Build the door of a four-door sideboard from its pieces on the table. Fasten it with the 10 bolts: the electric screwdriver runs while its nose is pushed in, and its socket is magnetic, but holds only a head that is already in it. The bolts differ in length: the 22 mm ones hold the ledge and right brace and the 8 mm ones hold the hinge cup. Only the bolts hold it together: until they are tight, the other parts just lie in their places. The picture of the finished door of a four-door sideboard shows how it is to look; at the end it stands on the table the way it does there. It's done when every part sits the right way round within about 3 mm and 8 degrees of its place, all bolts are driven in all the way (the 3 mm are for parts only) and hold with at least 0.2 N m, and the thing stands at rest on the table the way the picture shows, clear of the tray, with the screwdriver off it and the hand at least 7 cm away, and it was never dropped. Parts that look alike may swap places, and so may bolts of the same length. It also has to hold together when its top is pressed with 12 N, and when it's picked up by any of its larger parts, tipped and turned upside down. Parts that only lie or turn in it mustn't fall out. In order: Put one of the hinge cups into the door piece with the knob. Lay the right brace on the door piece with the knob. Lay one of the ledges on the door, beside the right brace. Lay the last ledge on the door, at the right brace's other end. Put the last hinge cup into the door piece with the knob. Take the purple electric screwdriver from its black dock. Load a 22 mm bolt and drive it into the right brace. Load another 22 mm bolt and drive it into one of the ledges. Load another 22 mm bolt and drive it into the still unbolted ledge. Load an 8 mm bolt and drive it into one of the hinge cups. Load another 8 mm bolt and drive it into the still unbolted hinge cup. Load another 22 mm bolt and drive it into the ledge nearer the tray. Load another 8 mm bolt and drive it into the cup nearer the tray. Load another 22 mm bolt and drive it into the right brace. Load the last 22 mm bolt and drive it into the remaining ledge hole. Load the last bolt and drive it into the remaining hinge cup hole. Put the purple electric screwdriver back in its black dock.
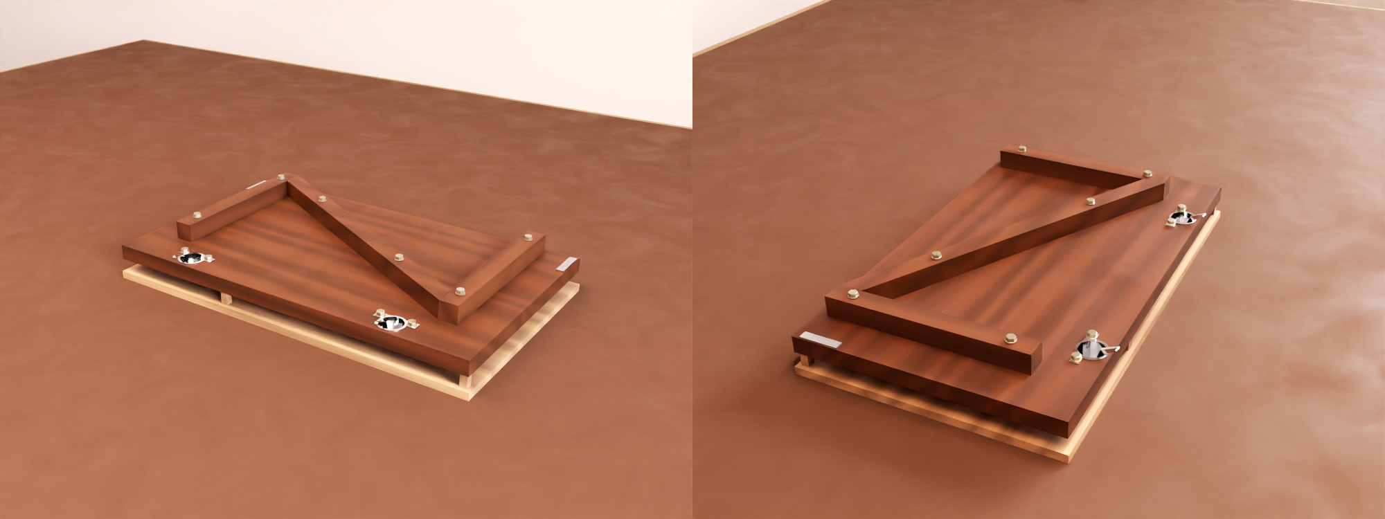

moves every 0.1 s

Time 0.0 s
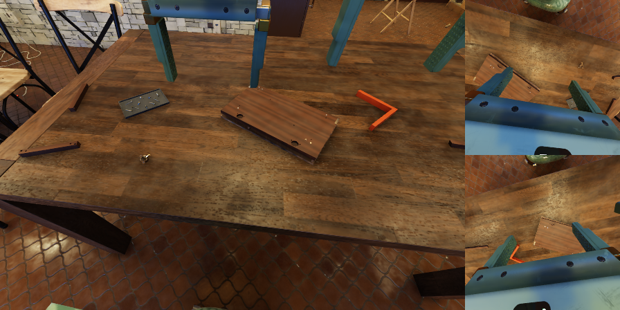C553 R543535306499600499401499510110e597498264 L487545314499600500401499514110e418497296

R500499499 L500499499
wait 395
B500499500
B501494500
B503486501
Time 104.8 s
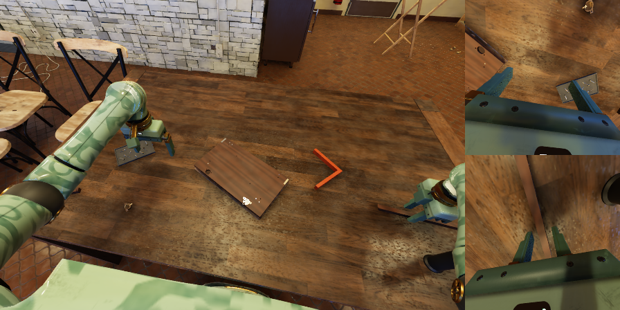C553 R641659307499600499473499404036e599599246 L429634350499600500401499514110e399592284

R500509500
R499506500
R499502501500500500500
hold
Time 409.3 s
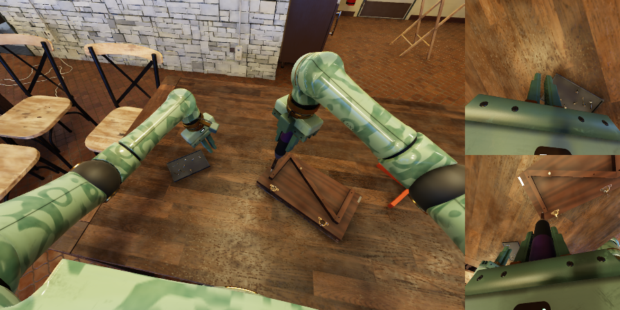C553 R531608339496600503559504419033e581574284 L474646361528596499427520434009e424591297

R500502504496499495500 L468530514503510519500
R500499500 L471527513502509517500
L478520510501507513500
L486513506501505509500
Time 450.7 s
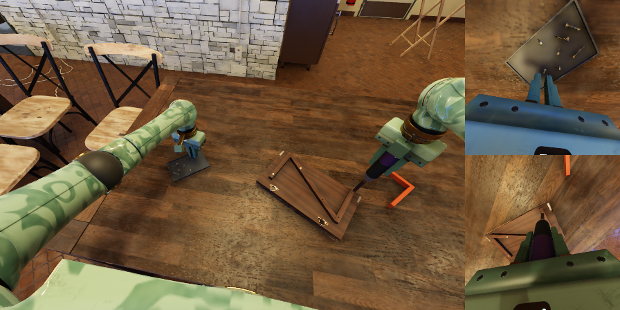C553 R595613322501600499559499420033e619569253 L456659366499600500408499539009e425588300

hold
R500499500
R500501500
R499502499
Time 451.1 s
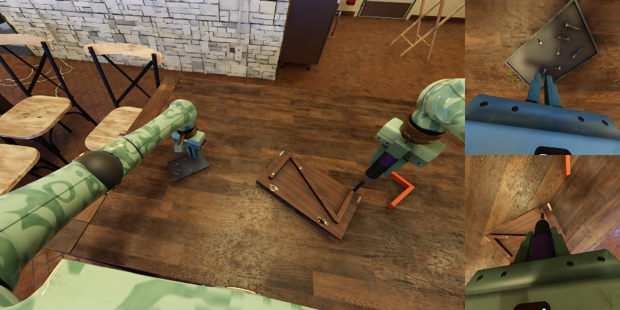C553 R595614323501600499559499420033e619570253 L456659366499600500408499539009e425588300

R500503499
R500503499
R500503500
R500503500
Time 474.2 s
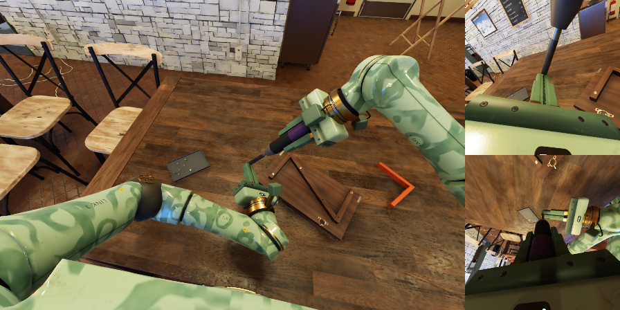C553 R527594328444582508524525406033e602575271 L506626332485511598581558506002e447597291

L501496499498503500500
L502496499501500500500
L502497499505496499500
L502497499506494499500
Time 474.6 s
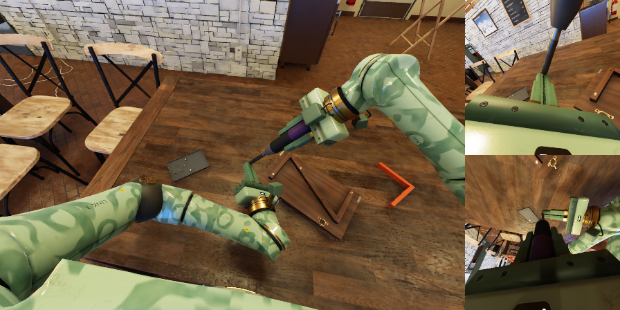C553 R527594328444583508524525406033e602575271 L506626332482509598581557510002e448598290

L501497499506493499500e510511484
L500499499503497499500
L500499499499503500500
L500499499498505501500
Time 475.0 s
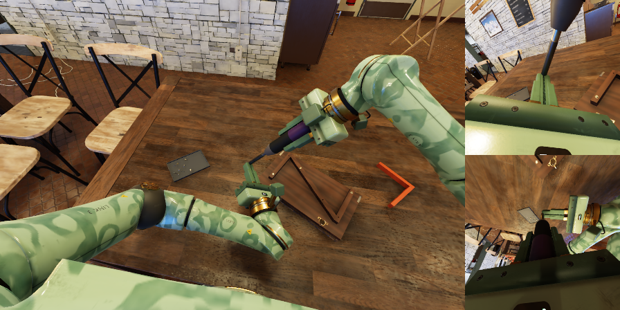C553 R527594329444582508524525406033e602575271 L506626332480508598581557512002e449600287

hold
L501499499500501500500
hold
hold
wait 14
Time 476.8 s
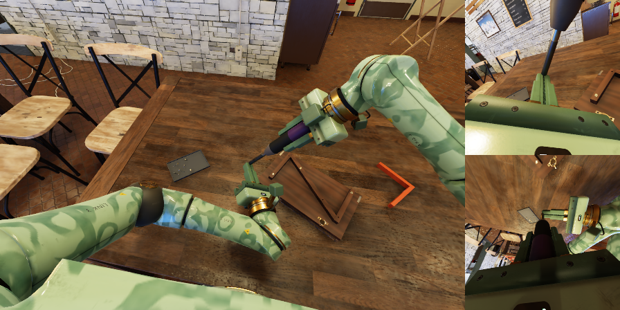C553 R527594328444583508524525406033e602575271 L506626332482508598581557510002e448599288

R499500499 L500499499500500500518
hold
hold
hold
R501498499 L500499499
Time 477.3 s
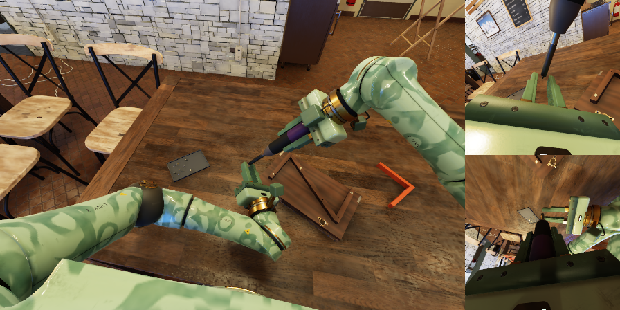C553 R527595328444582508524525406033e602575271 L506626332482508598581557510020e448599288

R502498499 L501499496
R504499498500499497500 L500499493499500499490
R506504497501496491500 L496498491498499495500
R509514497501493484500 L489498495495498490500
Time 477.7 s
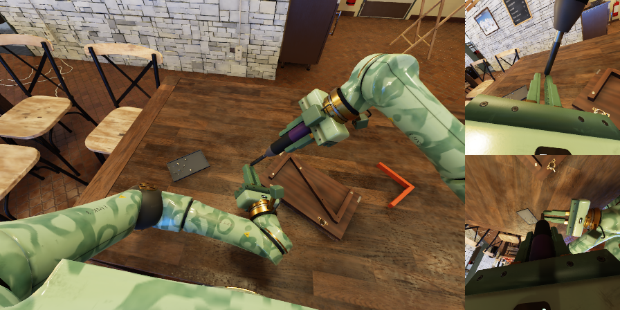C553 R528595328448585507528524407032e602574271 L506626329482511598583555509009e447601287

R509527497501489476500 L481498505491496482500
R508533498500486473500 L475499514488495476500
R507533499499486473500e478496519 L471501519486493473500
R507528499499488477500 L470504521485490472500
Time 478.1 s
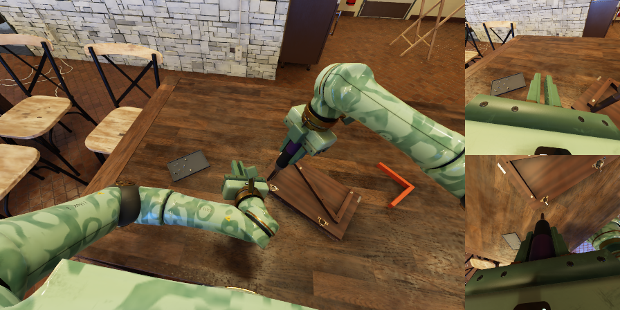C553 R532609327483599501551509414033e596570279 L497626334482533593596527509009e435600289

R505520499499491483500 L470509521485488472500
R503511499499494490500 L470513521484486473500
R501504499500497496500 L469516521483485474500
L469517520483483474500
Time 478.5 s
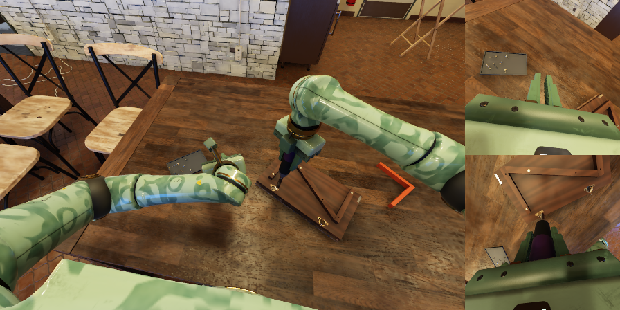C553 R534615327500600499560499420033e591570282 L484631343484561577596490527009e420596291

R500499499 L469517519483481476500
L470517518483479478500
L470518518483478480500
L470519518482477481500
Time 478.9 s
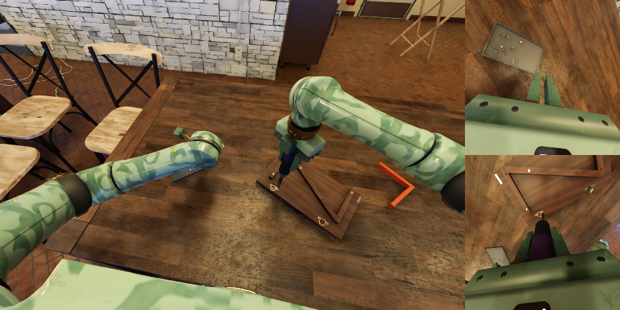C553 R534615327500600499560499420033e591570282 L471639351488583554575472560009e411594290

R500498500500500499500 L471521516482476483500
L473523513482476486500
L476525512482475488500
R499499499 L479525512482475490500
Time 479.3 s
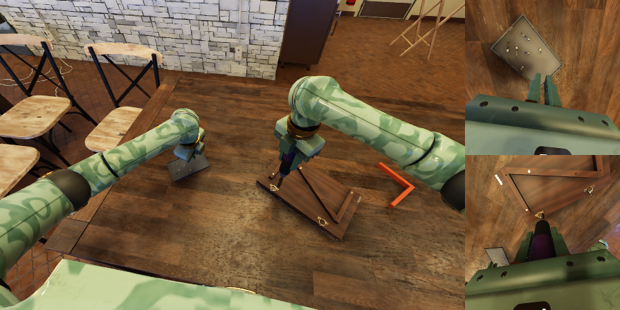C553 R534615327501600499560499420033e591570282 L460649358494596526541479589009e410592291

L481524511483477492500
L484521509485479494500
L488514505489485496500
L492507503494491498500
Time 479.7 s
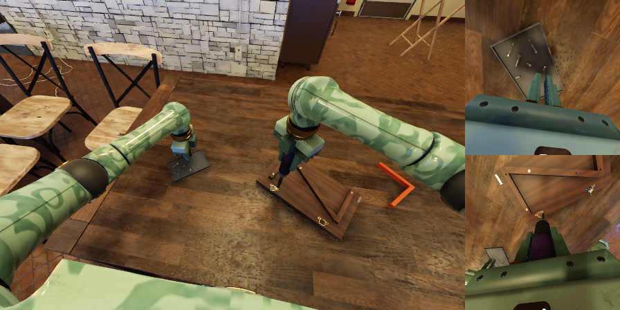C553 R533615327501600499560499420033e591570282 L453658362499600502511498599009e418590296

L495503501
L499500500500499500500
hold
hold
L499500499
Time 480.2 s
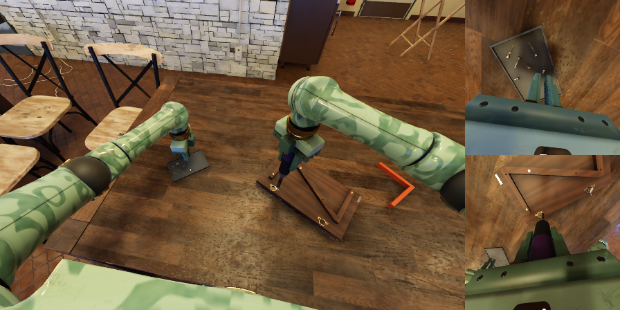C553 R533615327501600499560499420033e591570282 L452659362500600500507500600009e419589297

hold
hold
hold
hold
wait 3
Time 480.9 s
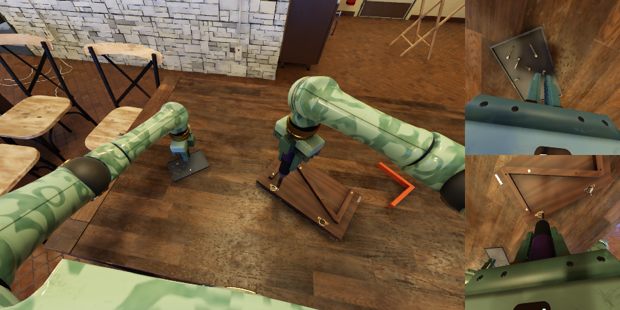C553 R533615327501600499560499420033e591570282 L452659362500600500507500600009e419589297

hold
hold
hold
hold
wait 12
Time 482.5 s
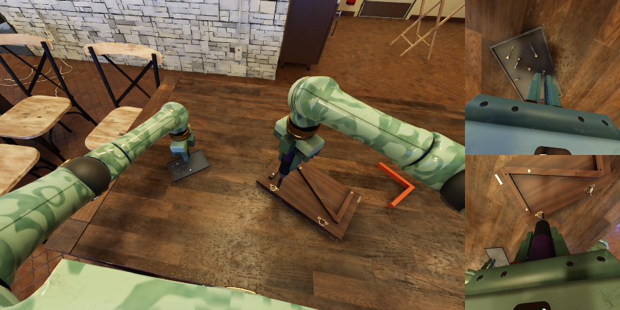C553 R533615327501600499560499420033e591570282 L452659362500600500507500600009e419589297

hold
hold
hold
hold
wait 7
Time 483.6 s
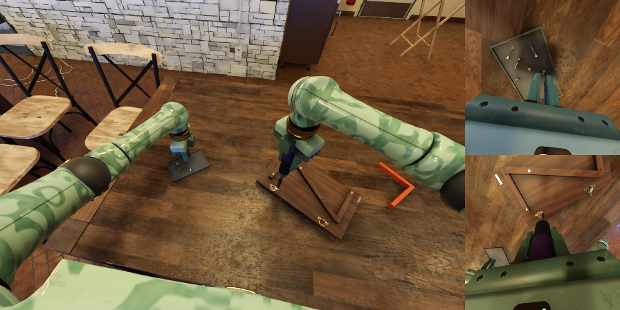C553 R533615327501600499560499420033e591570282 L452659362500600500507500600009e419589297

hold
hold
hold
hold
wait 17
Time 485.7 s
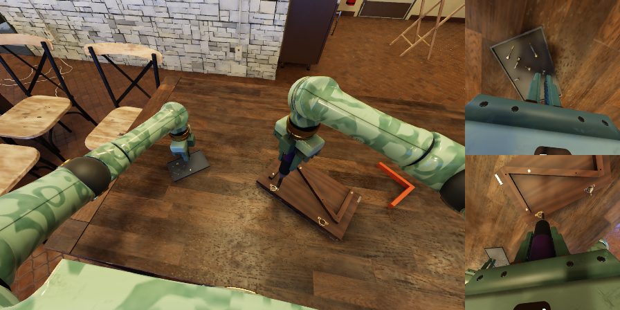C553 R533615327501600499560499420033e591570282 L452659362500600500507500600009e419589297

hold
hold
hold
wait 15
R501499500
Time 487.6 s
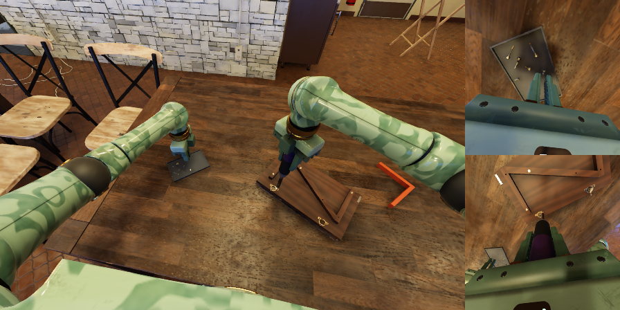C553 R533615327501600499560499420033e591570282 L452659362500600500507500600009e419589297

R501501500
R501504500
R501506501
R501505501
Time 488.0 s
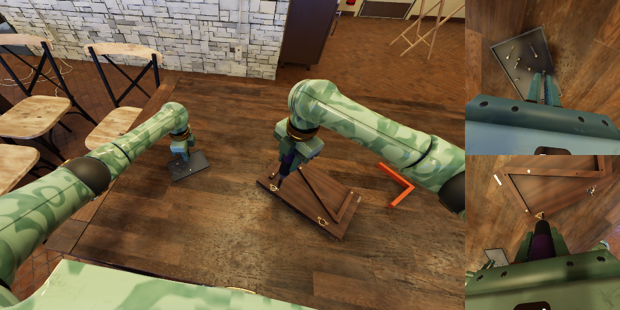C553 R534617327501600499560499420033e591571281 L452659362500600500507500600009e419589297

R501502500
R500500499
hold
hold
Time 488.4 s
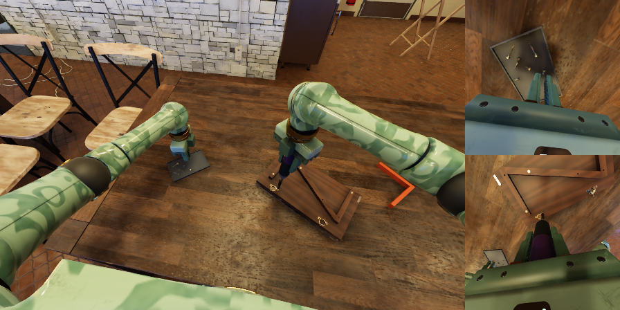C553 R534618327501600499560499420033e590572281 L452659362500600500507500600009e419589297

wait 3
R500500500
R501503500
hold
R500500499
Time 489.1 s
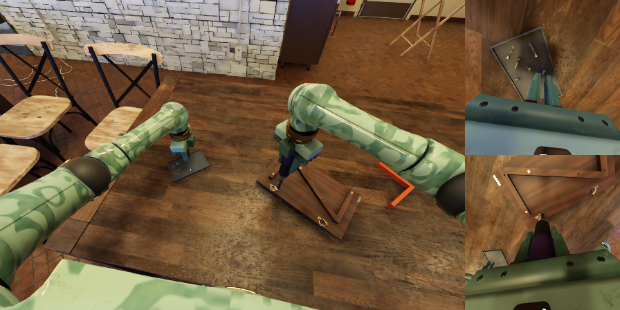C553 R534619328501600499560499420033e590572281 L452659362500600500507500600009e419589297

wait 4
R500499499
R500498499
R500497499
hold
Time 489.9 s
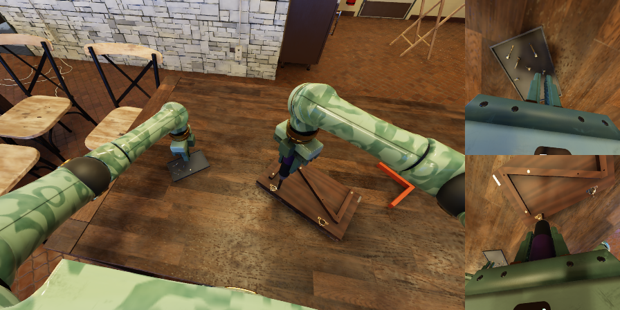C553 R534619327501600499560499420033e591572281 L452659362500600500507500600009e419589297

R500497500
hold
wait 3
R499500499
R498502500
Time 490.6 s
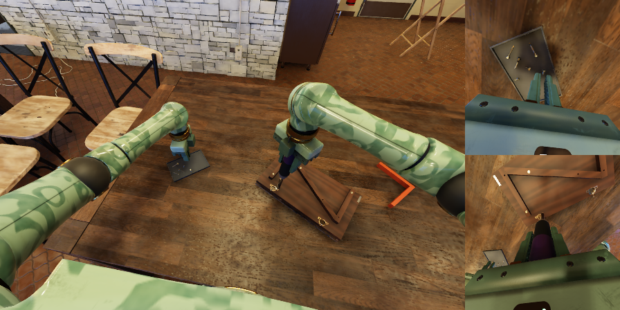C553 R534619328501600499560499420033e590572281 L452659362500600500507500600009e419589297

R498502500
hold
hold
hold
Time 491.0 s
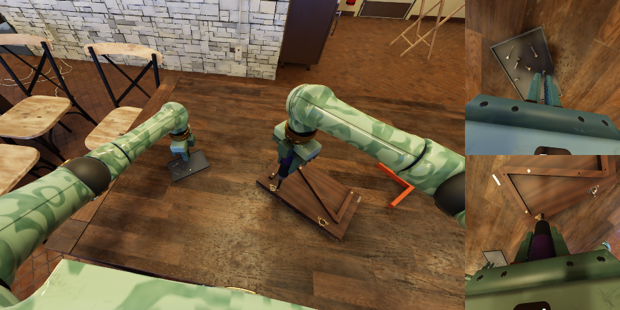C553 R534620328501600499560498420033e590573281 L452659362500600500507500600009e419589297

R500498499500500501500
hold
R500499499
R500500499
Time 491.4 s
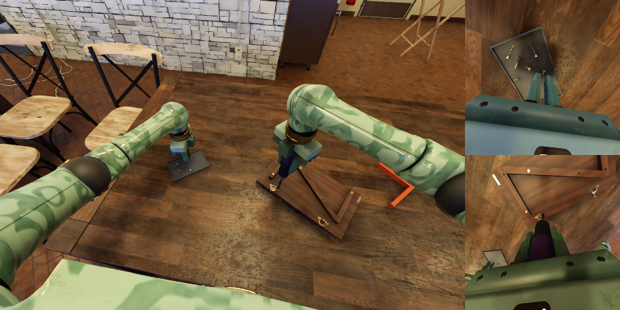C553 R534620328501600499560499420033e590573281 L452659362500600500507500600009e419589297

hold
R500500500
hold
hold
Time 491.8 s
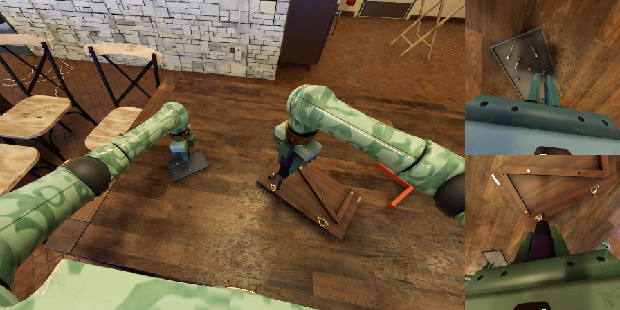C553 R534620328501600499560498420033e590573281 L452659362500600500507500600009e419589297

hold
R500499499
hold
R500501499
R500502500
hold
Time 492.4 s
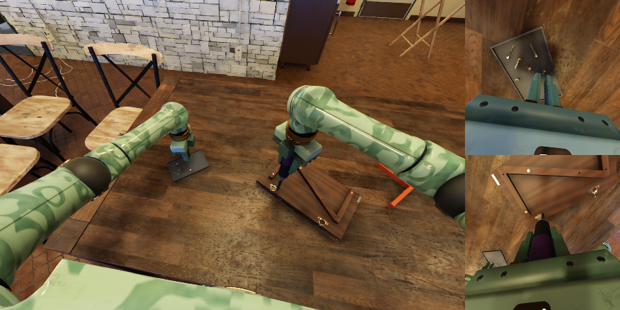C553 R534621328501600499560499420033e590573281 L452659362500600500507500600009e419589297

R500502500
hold
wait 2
R500503499
R500504499 L500501500
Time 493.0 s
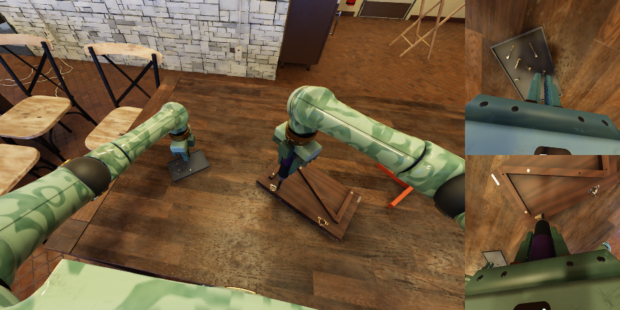C553 R534621328501600499560499420033e590573281 L452659362500600500507500600009e419589297

L501502501
R500503500 L501503501
R500504500 L500504500
L500505500
